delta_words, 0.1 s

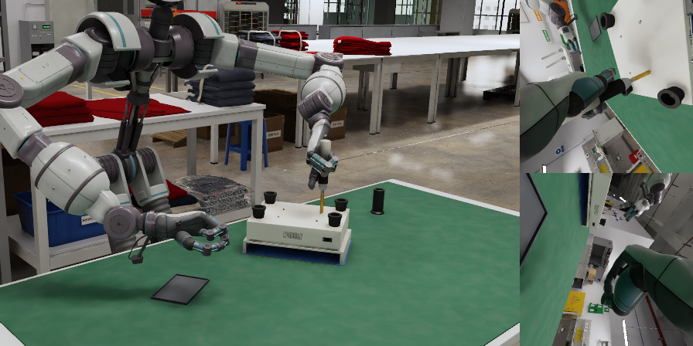R -72 571 1430, 77 22 -60, 64 -25 73, 0, tips 24 50 133, 28 65 134, 9 54 85. L 251 472 1786, 70 47 -53, 70 -29 65, 0, tips 85 -118 97, 31 -48 97, 7 -50 89. Base. Camera 715, 1 26 97, 100 -3 0

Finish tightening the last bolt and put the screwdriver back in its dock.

R right 0 open 1t500501500i500499500m500500500 L right 0 tipaway 0t498500501i500500493m501498494 B500500500
